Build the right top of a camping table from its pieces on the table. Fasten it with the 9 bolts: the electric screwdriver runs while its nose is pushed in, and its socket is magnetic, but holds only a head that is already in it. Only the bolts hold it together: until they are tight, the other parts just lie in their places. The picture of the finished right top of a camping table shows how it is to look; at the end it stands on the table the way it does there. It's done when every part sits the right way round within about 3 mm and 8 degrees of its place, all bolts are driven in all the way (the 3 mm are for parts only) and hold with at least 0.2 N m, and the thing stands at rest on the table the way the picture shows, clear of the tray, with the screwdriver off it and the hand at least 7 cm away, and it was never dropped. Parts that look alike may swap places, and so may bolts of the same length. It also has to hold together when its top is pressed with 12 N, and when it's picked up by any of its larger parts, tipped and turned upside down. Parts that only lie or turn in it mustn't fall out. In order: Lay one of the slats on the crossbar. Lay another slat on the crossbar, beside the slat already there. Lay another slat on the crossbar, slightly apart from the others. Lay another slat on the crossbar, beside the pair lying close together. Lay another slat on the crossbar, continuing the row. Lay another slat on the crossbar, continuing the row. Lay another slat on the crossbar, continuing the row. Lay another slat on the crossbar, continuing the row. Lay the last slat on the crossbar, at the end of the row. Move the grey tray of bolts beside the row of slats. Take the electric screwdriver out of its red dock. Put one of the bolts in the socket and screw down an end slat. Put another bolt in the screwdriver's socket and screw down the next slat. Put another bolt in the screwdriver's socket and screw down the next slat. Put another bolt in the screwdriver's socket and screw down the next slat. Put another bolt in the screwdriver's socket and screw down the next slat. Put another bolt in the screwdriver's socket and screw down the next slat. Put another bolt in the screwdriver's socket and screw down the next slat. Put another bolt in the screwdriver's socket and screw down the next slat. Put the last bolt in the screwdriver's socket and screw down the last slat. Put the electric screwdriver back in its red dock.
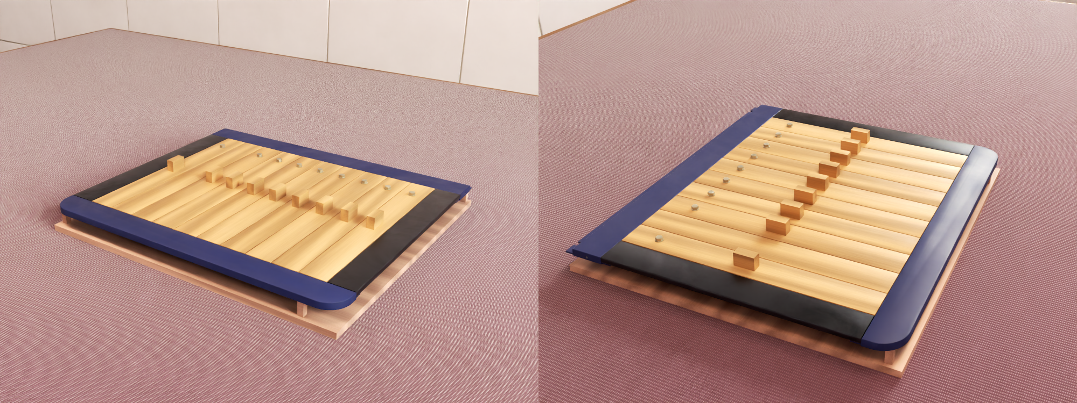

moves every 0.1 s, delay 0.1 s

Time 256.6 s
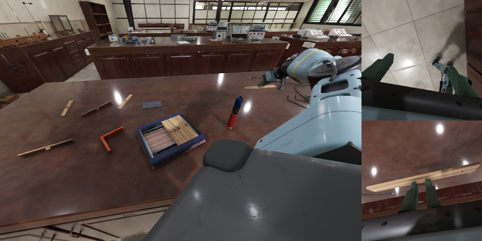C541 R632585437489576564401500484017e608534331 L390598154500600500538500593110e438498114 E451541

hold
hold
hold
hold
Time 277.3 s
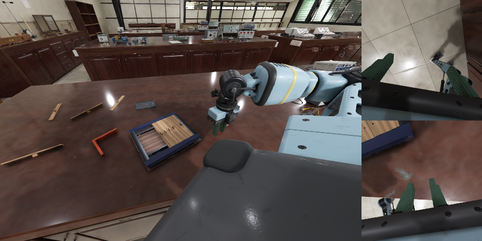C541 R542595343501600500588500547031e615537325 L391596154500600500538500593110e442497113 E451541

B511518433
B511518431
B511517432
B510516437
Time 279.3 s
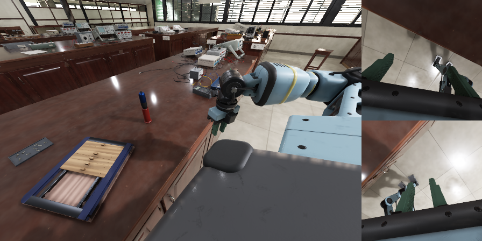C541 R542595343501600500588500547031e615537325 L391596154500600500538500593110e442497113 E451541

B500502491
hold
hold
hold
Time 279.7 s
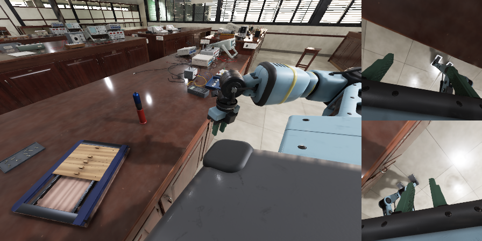C541 R542595343501600500588500547031e616537323 L391596154500600500538500593110e439497114 E451541

hold
hold
hold
hold
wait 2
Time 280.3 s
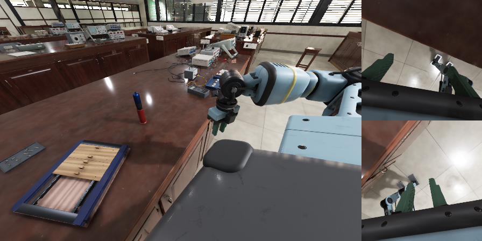C541 R542595343501600500588500547031e616537323 L391596154500600500538500593110e440497114 E451541

hold
E505500
E523500
E550499
E581498
E610497
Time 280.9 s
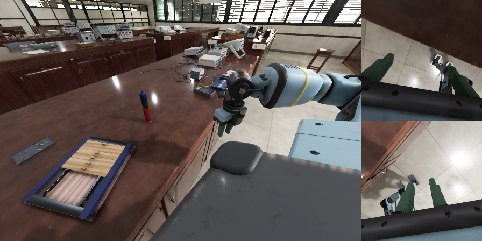C541 R551595339501600499592500540031e623537313 L385596163500600500545500589110e430497119 E456541

E634497
E650496
E658496
E657496
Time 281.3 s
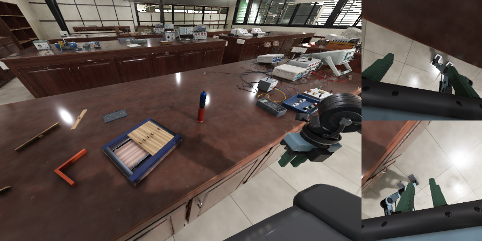C540 R598596298500600499599500487031e648537239 L366596232500600500584500554110e383497171 E487540

E647496
E628497
E602497
E570498
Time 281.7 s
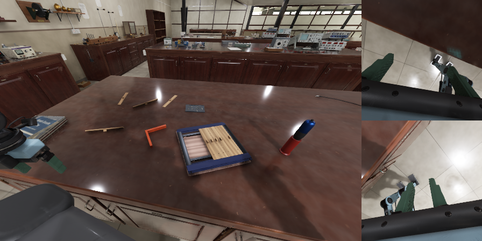C539 R619596225500600499571500430031e622537148 L394596313500600500600500492110e370497254 E524539

hold
hold
hold
hold
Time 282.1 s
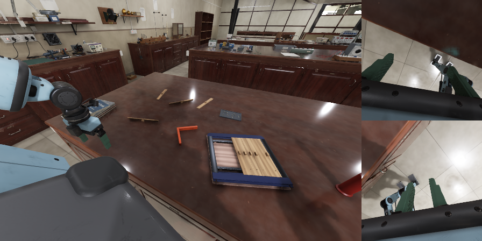C539 R614596197500600499552500415031e599537122 L416596336500600500595500468110e379497285 E538539

hold
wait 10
Le497504499
Le490513497
Le484520496
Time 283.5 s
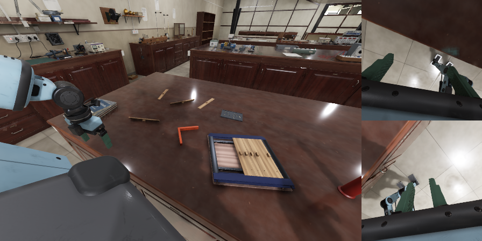C539 R614596196500600499552500415031e599537121 L417596337500600500595500468110e379498285 E538539

Le483523496
Le484524496
Le486525496
Le487525497
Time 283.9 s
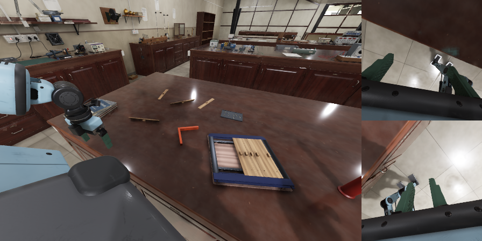C539 R614596196500600499552500415031e599537121 L417597337501600500595500468110e372507283 E538539

Le488525497
Le490524498
Le491524499
Le492524499
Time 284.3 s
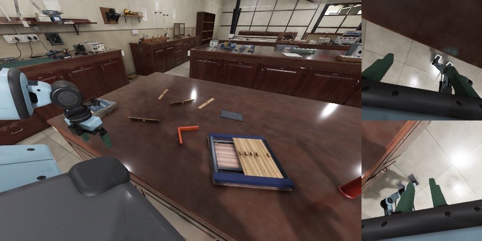C539 R614596196500600499552500415031e599537121 L417596337501600500595500468110e367518282 E538539

Le493523499
Le494523500
Le495523500
Le496523500
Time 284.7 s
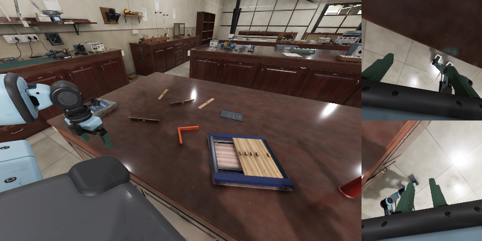C539 R614596196500600499552500415031e599537121 L417597337500600500595500468110e364529282 E538539

Le497522500
Le497521500
Le498521501
Le499519501
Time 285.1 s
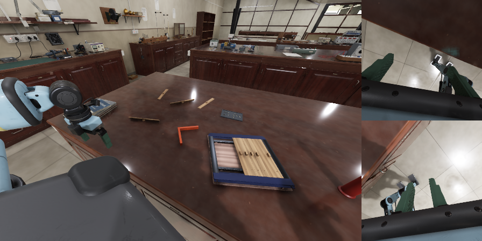C539 R614596196500600499552500415031e599537121 L416596337500600500595500468110e362538282 E538539

hold
hold
hold
hold
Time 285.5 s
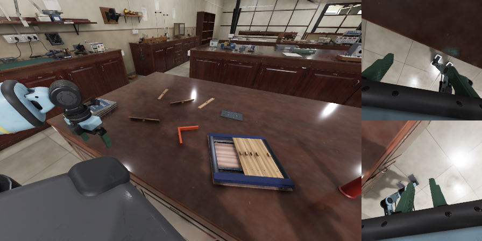C539 R614596196500600499552500415031e598537121 L416596337500600500595500468110e362543282 E538539

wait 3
L502501505
L504503512501499500460
L507507526503498500460
L511510541504498499460
